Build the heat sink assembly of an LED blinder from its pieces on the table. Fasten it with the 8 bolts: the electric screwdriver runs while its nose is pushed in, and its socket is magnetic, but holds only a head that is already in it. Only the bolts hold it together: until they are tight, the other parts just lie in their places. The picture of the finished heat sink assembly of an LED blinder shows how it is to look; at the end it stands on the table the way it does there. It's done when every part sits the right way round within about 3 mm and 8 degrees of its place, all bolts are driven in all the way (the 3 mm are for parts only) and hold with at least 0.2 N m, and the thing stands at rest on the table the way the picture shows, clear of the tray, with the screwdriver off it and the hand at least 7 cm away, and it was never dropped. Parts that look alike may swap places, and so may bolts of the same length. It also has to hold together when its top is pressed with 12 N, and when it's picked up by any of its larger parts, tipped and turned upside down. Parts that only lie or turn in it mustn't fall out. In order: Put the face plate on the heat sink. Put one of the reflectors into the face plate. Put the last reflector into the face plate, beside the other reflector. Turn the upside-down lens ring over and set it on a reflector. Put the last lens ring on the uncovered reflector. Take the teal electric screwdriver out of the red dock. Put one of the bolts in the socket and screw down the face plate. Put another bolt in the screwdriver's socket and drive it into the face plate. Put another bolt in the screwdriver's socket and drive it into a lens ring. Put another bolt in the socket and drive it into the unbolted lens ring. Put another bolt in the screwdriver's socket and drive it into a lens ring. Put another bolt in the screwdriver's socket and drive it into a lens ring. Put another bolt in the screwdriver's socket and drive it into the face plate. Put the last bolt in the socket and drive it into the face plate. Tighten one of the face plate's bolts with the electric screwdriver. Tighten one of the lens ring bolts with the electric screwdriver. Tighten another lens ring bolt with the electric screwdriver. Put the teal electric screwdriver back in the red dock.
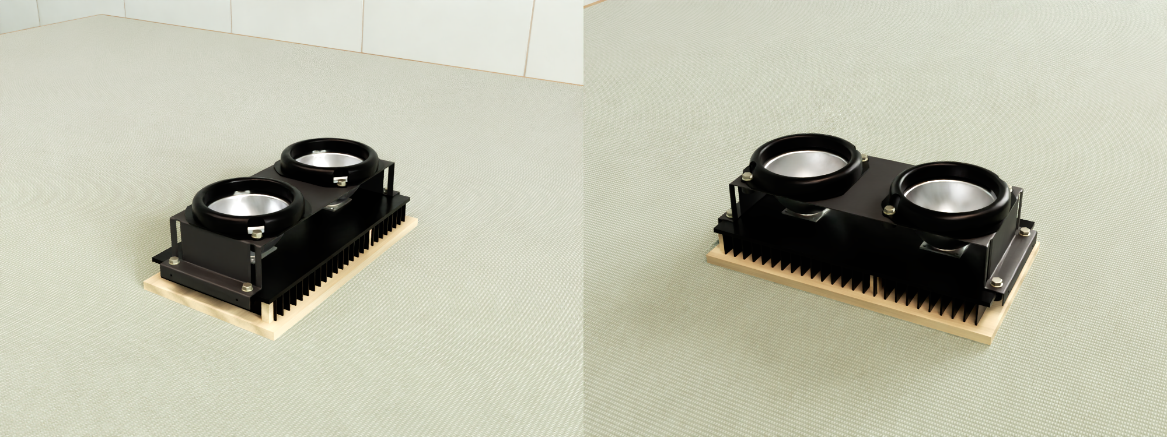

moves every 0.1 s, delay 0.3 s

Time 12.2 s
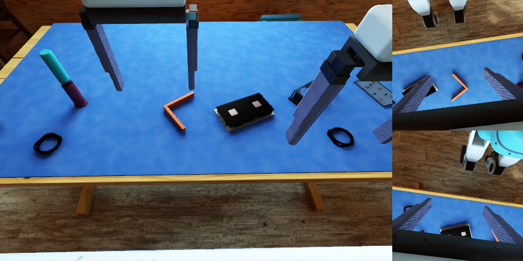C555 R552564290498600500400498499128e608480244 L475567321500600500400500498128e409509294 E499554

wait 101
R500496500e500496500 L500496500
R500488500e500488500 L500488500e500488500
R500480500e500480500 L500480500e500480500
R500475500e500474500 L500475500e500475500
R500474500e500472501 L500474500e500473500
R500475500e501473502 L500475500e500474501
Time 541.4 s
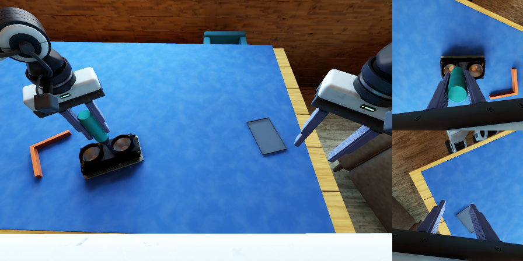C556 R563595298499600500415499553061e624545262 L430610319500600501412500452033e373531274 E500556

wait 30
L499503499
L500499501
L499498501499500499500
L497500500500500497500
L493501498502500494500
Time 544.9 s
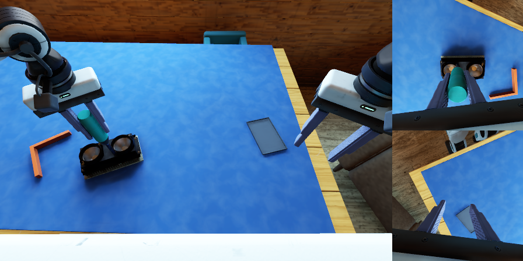C556 R563595297499600500415499553061e624545262 L430609319500600501412500452033e373531274 E500556

L489501497503500490500
L486502496503500487500
L485504496504500486500
L485505496504500486500
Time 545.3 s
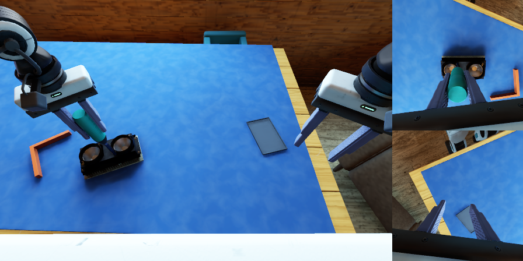C556 R563595297499600500415499553061e624545262 L428609318507600502413507452033e371531270 E500556

L486505496504500486500
L487506497504500486500
L488506497504500487500
L491505497503500489500
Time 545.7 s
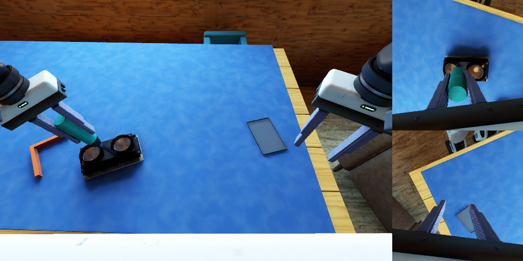C556 R563595298499600500415499553061e625545262 L421610317529595508417529453033e363535254 E500556

L494504498502500493500
L497502499501500496500
L500500500
L501497500
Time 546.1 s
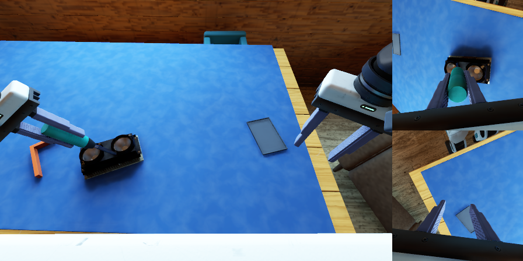C556 R563595297499600500415499553061e625545262 L416613315546588512424546454033e359536241 E500556

L501495500
L500492499501500499500
L498490497
L499489496500500501500
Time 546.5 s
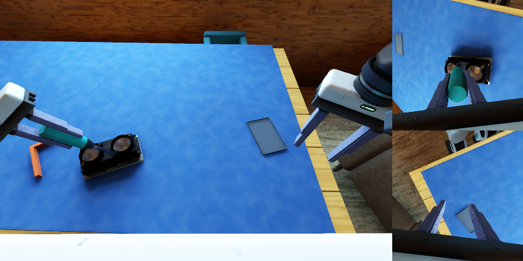C556 R563595297499600500415499553061e625545262 L416613315547587513425548455033e359536239 E500556

L503489498499500503500
L507486500498501507500
L511480501496501512500
L512475503496501516500
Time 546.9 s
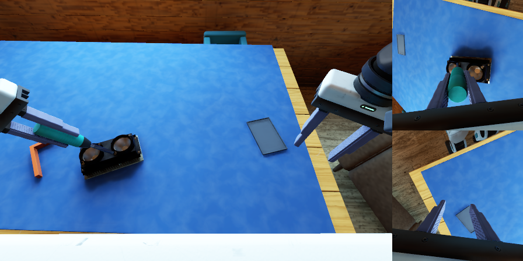C556 R563595297499600500415499553061e625545262 L416609314547587513424547455033e359536238 E500556

L512472506496502518500
L506477514496506518500e516484547
L497487525497512517500
L490496531498515515500
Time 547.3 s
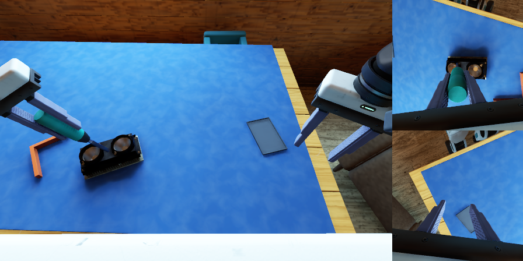C556 R563595297499600500415499553061e624545262 L420598315525597507415525455033e362533251 E500556

L487503529498514512500
L489507519499510507500
L494509507500505503500
L497508500
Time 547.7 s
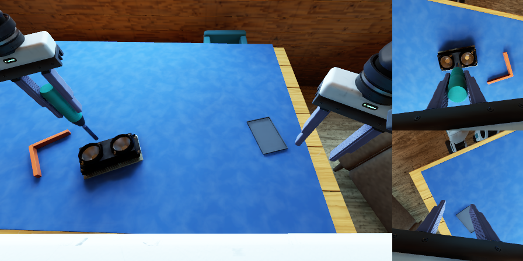C556 R563594297499600500415499553061e624545262 L417594325505600500405504470033e369528266 E500556

hold
hold
hold
hold
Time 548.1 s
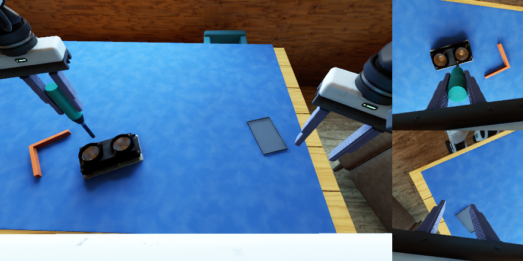C556 R563594297499600500415499553061e624545262 L415597329500600499403500476033e372528271 E500556

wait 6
L500501500
L501505500
L501510500
L501515501
L501515501
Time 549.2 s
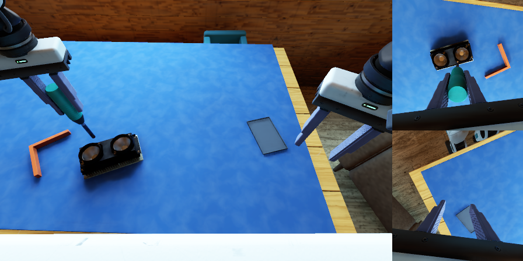C556 R563594297499600500415499553061e624545262 L415598329500600499403500476033e372528271 E500556

L501511500
L500508499
L500505499
L500502499500494500500
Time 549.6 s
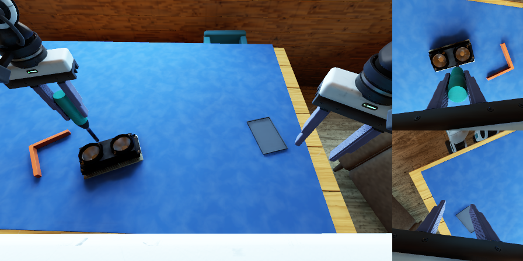C556 R563594297499600500415499553061e624545262 L415604329500600499403500476033e372530271 E500556

L500501500500483500500
L499500500500475500500
L498499500500473500500
L498499499500473500500
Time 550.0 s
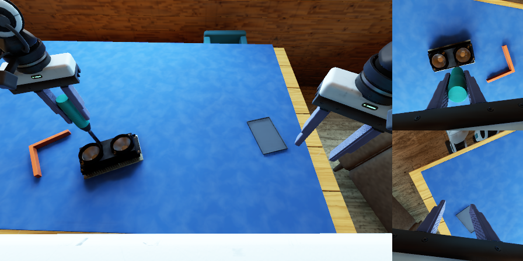C556 R563594297499600500415499553061e624545262 L415607329500600499406500465033e372531271 E500556

L499500498500473500500e499497499
L500500498500473501500
L501500498500473501500
L501500499500473500500
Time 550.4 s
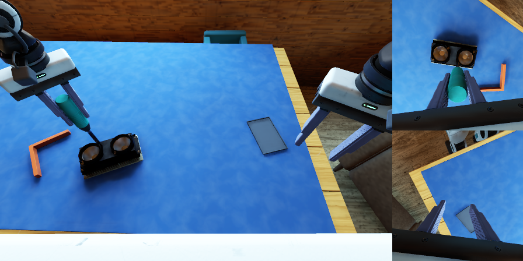C556 R563595297499600500415499553061e624545262 L415607328500600499425500434033e371532271 E500556

L501500500500473500500
L501500501500472500500
L500500502500473499500
L500500501500473499500
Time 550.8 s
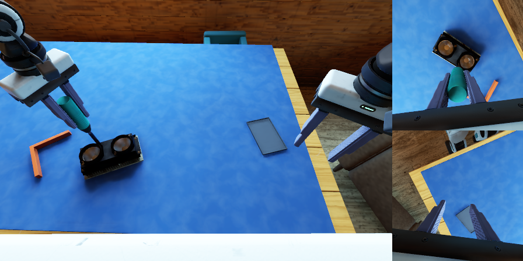C556 R563595297499600500415499553061e624545262 L416608327499600500458499409033e371532271 E500556

L500500500501473500500
L500500499501473500500e499497498
L500500499500473499500
L500498500500473500500
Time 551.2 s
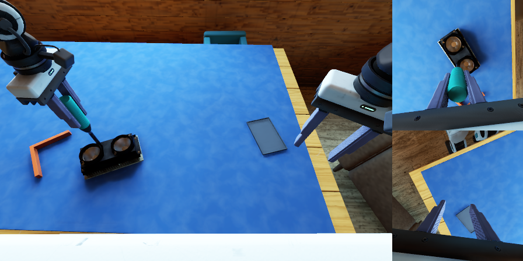C556 R563595297499600500415499553061e625545262 L417608328499600498499498400033e372532271 E500556

L500499499500473500500
L500499499500472500500
L500499499500472500500
L501499500500479500500
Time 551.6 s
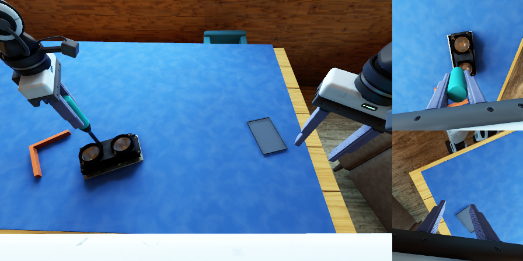C556 R563595297499600500415499553061e625545262 L418608328499600499540499408033e371531271 E500556

hold
L500499500500498500500
hold
hold
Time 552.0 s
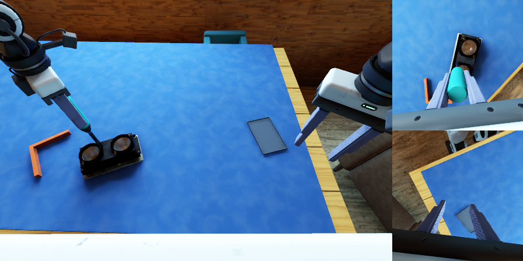C556 R563595297499600500415499553061e624545262 L419608329500600499569499427033e371532270 E500556

hold
L500500499
L500501499
L500503499
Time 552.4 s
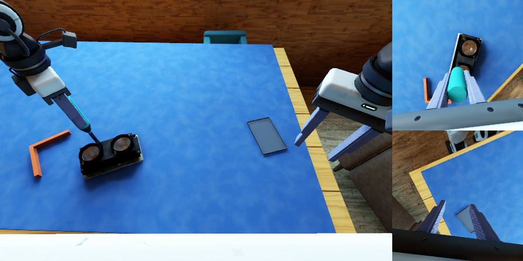C556 R563595297499600500415499553061e624545262 L419608329500600499569499428033e371532271 E500556

L499505498
L499506498
L499506498
L500506499
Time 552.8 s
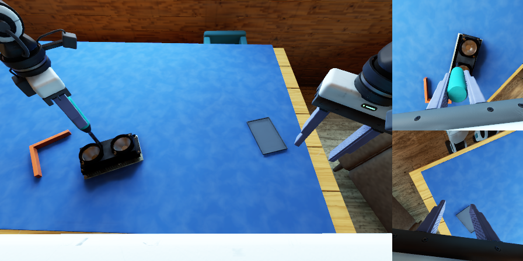C556 R563595297499600500415499553061e624545262 L419608329500600499569500427033e371532270 E500556

L500506499
L499506499
L499506498
L499506498
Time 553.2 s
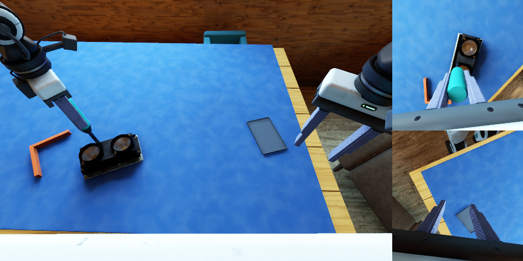C556 R563595298499600500415499553061e624545262 L419609328500600500569500428033e371532270 E500556

hold
L499506498
hold
L499506498
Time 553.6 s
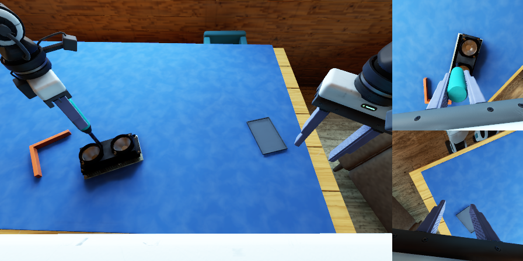C556 R563595298499600500415499553061e624545262 L418609328500600500569500428033e371532270 E500556

hold
hold
hold
hold
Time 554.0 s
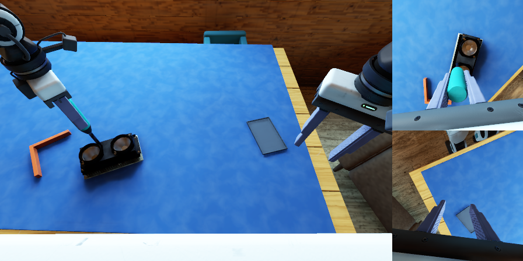C556 R563595298499600500415499553061e624545262 L418609328500600500569500428033e370532270 E500556

hold
hold
hold
hold
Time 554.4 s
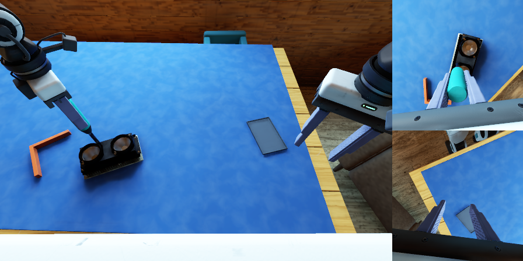C556 R563595298499600500415499553061e624545262 L418609328500600500569500428033e370532270 E500556

hold
hold
hold
hold
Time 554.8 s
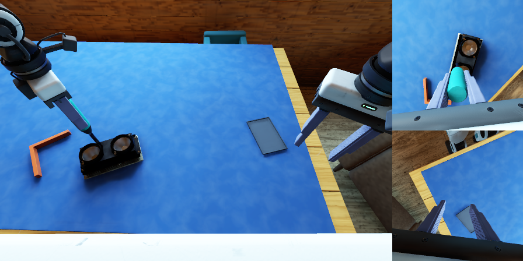C556 R563595298499600500415499553061e624545262 L418609328500600500569500428033e370532270 E500556

hold
hold
hold
hold
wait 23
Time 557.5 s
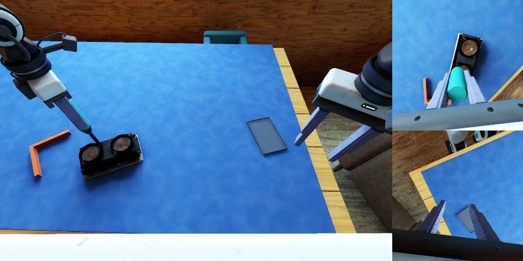C556 R563595298499600500415499553061e624545262 L418609328500600500569500428033e370532270 E500556

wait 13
L500502499
L501498500
L503498501498500502500
L505500503496500504500
L508501505494500506500e518494524
L510501506493500509500
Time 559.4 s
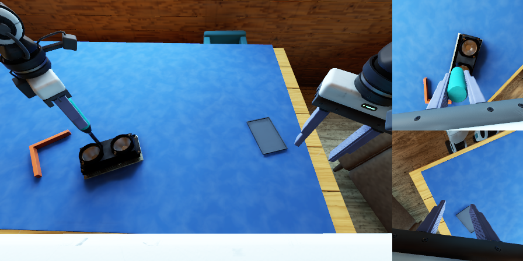C556 R563595297499600500415499553061e624545262 L419608328499600499569500428033e371532270 E500556

L512503507492500511500
L513503508491500512500
L513504508490500512500
L513505508490500512500
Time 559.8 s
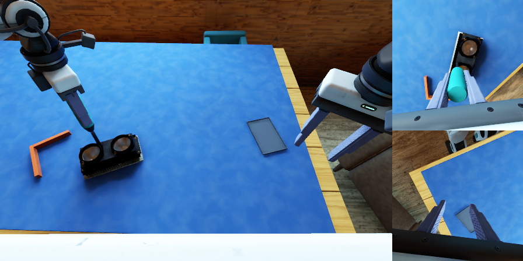C556 R563595297499600500415499553061e624545262 L422609331489599492569502428033e378530280 E500556

L513506507491500512500
L512506506492500511500
L509504504494500508500
L506502502496500505500
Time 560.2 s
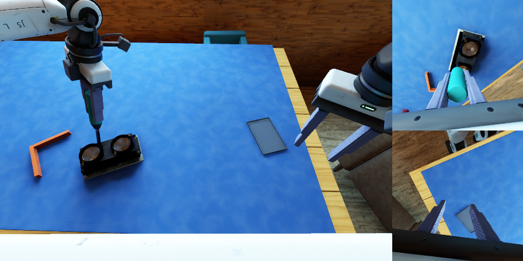C556 R563595297499600500415499553061e624545262 L427610334471593479569504427033e396531294 E500556

L503500501
L501498500
L501496500
L501494500499500500500
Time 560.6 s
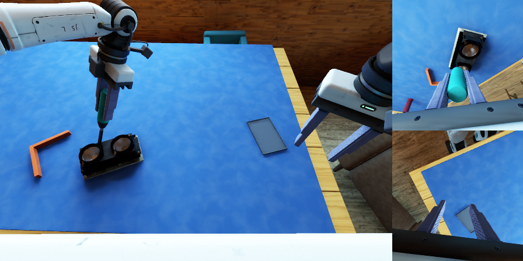C556 R563595297499600500415499553061e624545262 L431612337459587471567507427033e411534301 E500556

L501491502
L501488503e504490501
L499487502502500498500e496483498
L496486499504500495500
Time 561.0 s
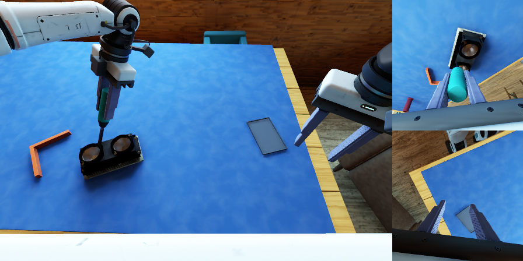C556 R563595297499600500415499553061e624545262 L432611337459586470567507426033e412533301 E500556

L491480496507500490500
L488472494510500485500
L490469486510499485500
L494471476508499488500
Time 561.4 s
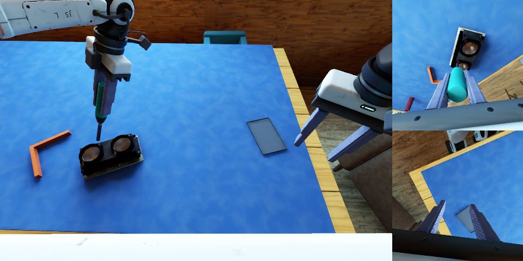C556 R563595297499600500415499553061e624545262 L431606337462588473568506427033e408528300 E500556

L502478465505500492500
L509486457
L512490453e485494482
L512491452
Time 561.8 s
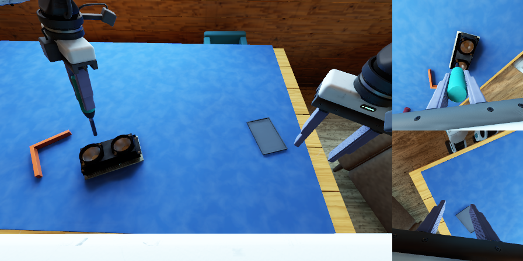C556 R563595297499600500415499553061e625545262 L427593330483598488569503428033e383521283 E500556

L512493454
L511494460
L508496470
L505497480
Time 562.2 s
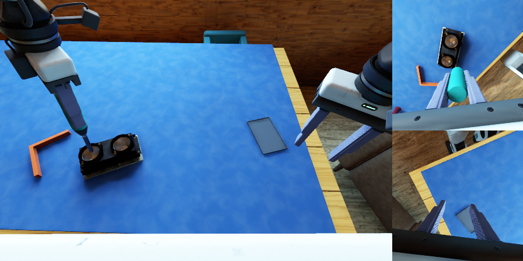C556 R563595297499600500415499553061e624545262 L431588312484598489569503427033e378519277 E500556

L503497490
L501498497
hold
hold
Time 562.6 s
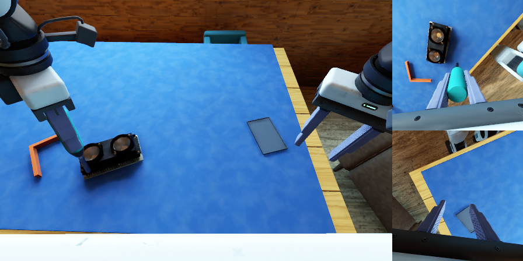C556 R563595297499600500415499553061e624545262 L435587298484598488569502427033e375518274 E500556

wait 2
B500500501
R499498501 L499497499 B499500506
R496498503500499500500 L497497497500499500500 B498500512
R493499505501498500500 L494498495500497499500 B497500519
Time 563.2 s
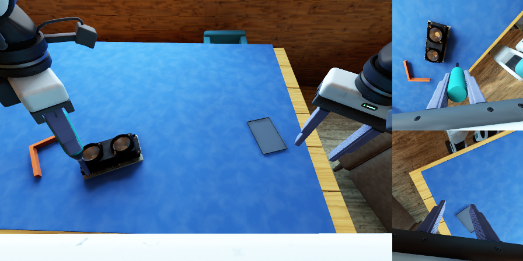C556 R563595297499600500415499553061e624545262 L435586297484598488569502427033e376518274 E500556

R491500506501497500500 L492499493500497499500e492499490 B496500526
R490500506500497500500 L491499492500497500500 B495500533
R491500506500497500500 L491500493500497501500 B493500540
R491500506500497500500 L491500493500497500500 B492500546
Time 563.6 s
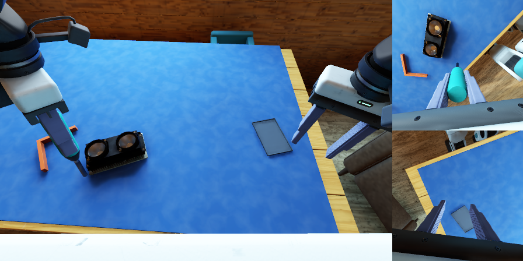C556 R561594299499600501414499551061e624545263 L433586296485598487571501429033e375519273 E500556

R491499505500497500500 L492499493500497500500 B492499551
R492499505500497500500 L493498493 B491499556
R493500505500497500500 L495499494500498501500 B490499561
R493500504 L494499494500497500500 B490500565
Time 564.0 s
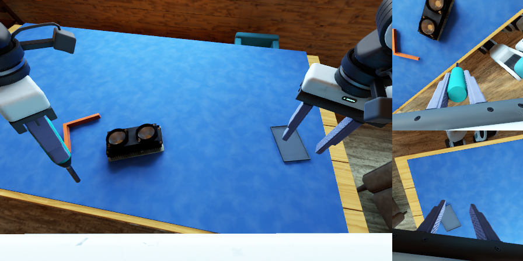C556 R557595302499600500412499547061e621547267 L429587293486598487574502433033e372520270 E500556

R492500504501498500500 L493499494 B489500570
R493500504501498500500 L494499495500498500500 B488499574
R494500503500498500500 L495498495 B488499576
R496500502 L497498496500499501500 B488499578
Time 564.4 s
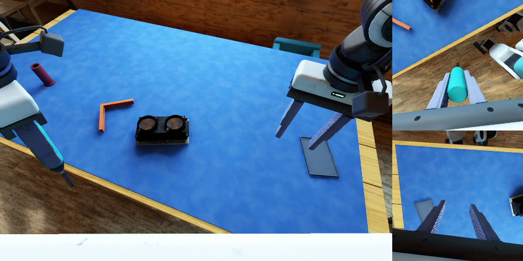C556 R554595304499600500410499544061e619547270 L426587290486598486576502435033e370521268 E500556

R496500502500499500500 L497499497500499500500 B487499581
R496500502 L497499497500498500500 B487499583
R497500501501499500500 L498499497 B487499583
R499500501 L499499498 B487499583
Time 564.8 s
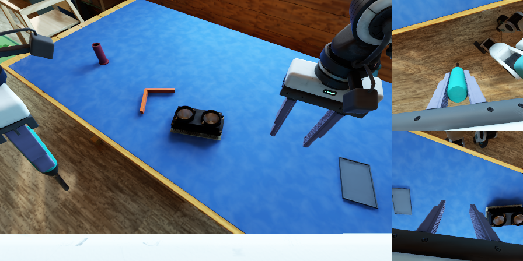C556 R552595306499600500409499542061e617548272 L424587289486598486578502437033e368522265 E500556

B487499583
B487499582
L501499501 B487499580
R501500499 L502499502 B487499578
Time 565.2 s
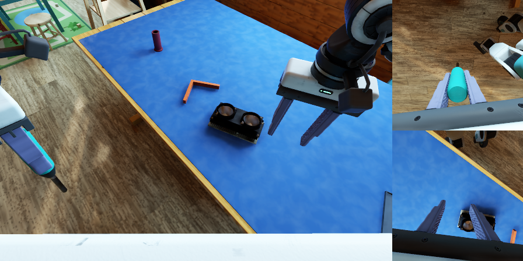C556 R551595306499600500409499541061e614548277 L424587288486598486579502438033e366523259 E500556

R503500498 L502499502500501500500 B488499576
R504500498500501500500 L503499502 B489499573
R504500498 L504499503500501500500 B489499569
R505500497500502500500 L504499504499502500500 B489500565
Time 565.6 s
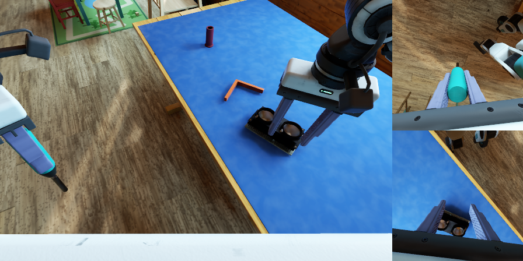C556 R551595306499600500409499541061e616548274 L424587288486598486578502438033e368523264 E500556

R506500496500502501500 L505498504 B490500560
R507500496500502501500 L505498505500502500500 B492499555
R508500496500502500500 L507499506500502501500 B493499549
R509500496500502500500 L508499506500502501500 B493500544
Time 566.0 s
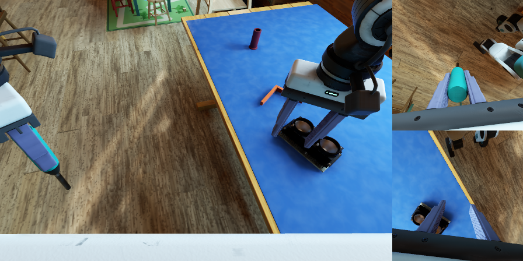C556 R553595305499600500410499543061e617548273 L425587290486598486577501436033e368522265 E500556

R508500495500503500500 L507499506500503500500 B494500538
R507500494500503500500 L506499506500503499500 B495500531
R509500494500503500500 L508499507500503500500 B496500525
R510500494500503500500 L509499507500503500500 B497500518
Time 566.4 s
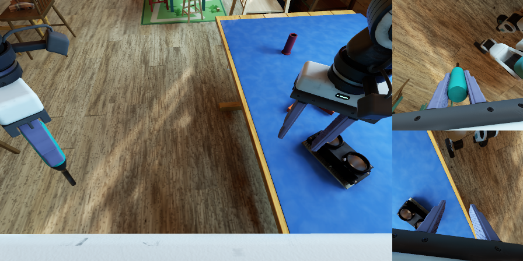C556 R556595303498600500411498546061e619547270 L428587292485598486575502434033e370521267 E500556

R510500494500503500500 L509499507500503500500 B498500511
R510500493500503500500 L509499507500503500500
R509500494500503500500 L509499507501503500500 B504500501
R507500496 L507499506e506495506 B512500500
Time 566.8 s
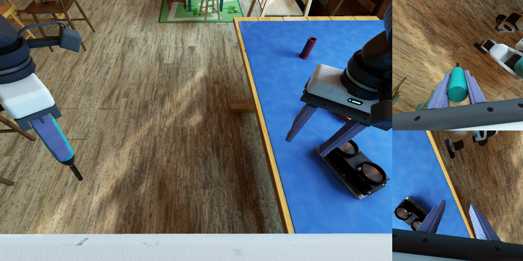C556 R560595300499600501414498550061e622546266 L432587295485598487571502430033e373520270 E500556

R504501498 L504500504500501500500 B522500500
R502503500499501500500 L502502503 B530500499
B538500500
B545500500
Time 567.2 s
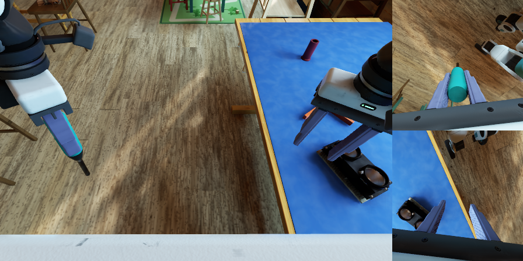C556 R563594298499600501415498552061e624545262 L435587297485598489569502428033e375519272 E500556

B551500500
B557500499
B561500499
R500498500 L500497501 B565500500
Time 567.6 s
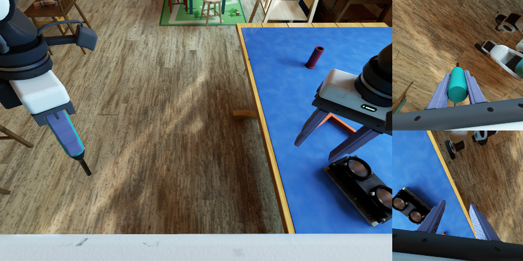C556 R563595298499600501415499553061e625545259 L435587298485598488569502428033e375518271 E500556

R500500500 L500499500 B567500500
B569500499
R500500500 L500498500 B569500499
B568500500
